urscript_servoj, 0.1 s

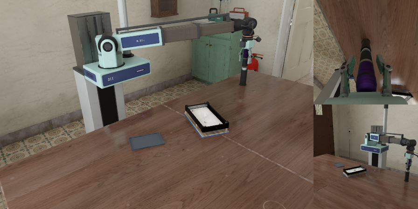R joints -58 94 189 188 0 -94 -22, 487 713 163, 0 0 -100, 99 -17 0, 58. Torso joints 605. Base. Camera 1396 -670 658, -72 53 -44, 61 79 -5
servoj([-1.0194, 1.6375, 0.189, 0.188, 0.0002, -1.6349, -0.3823])
rq_move(102)
set_torso([0.605])
set_base([0.000, 0.000, 0.0000])

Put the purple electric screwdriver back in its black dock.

servoj([-1.0186, 1.6454, 0.188, 0.188, 0.0005, -1.6428, -0.3828])
set_base([0.000, 0.000, -0.0001])
